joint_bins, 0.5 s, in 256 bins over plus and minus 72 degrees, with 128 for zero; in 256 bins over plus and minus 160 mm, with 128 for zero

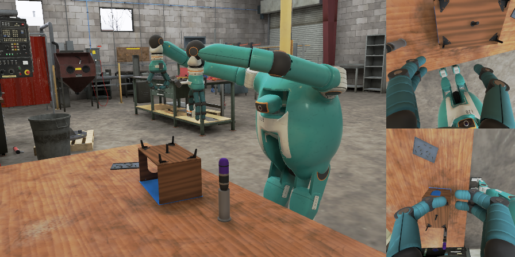R joints 92 76 -56 71 -84 113 19, 491 -420 1161, 0 2 -100, -100 0 0, 14, tips 0 -16 129, 12 15 130, -12 15 131. L joints 109 29 -74 50 -70 96 -58, 550 15 1112, -7 -16 -98, -23 -96 17, 94, tips 0 55 148, 12 -56 149, -12 -56 149. Torso joints 487. Base. Camera 1261 1161 1319, -51 -84 -20, -85 52 -3

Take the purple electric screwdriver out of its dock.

128 128 128 128 128 128 128 28 128 128 128 128 128 128 128 128 128 128 128 128 128 128 128 128 255 128 132 127 128 125 127 128 125 127 128 128 128 128
